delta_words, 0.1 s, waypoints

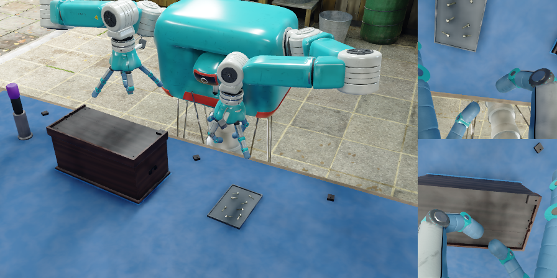R -218 581 1084, 0 100 0, 35 0 -94, 13, tips 0 -15 107, 89 0 114, 0 12 105, -90 0 114. L 53 686 1005, -4 100 2, -87 -3 -50, 31, tips 0 22 111, 95 0 110, 0 -22 111, -96 0 109. Base. Camera 837, 0 56 83, 100 0 0

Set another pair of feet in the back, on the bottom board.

R right 56 down 38 away 12 ccw 27 open 16t500494505i507500495m500510507r494500494 L right 71 down 16 near 16 tipnear 1 cw 12 tipright 1 close 1t500500500i502500498m500500500r499500500 B500500500
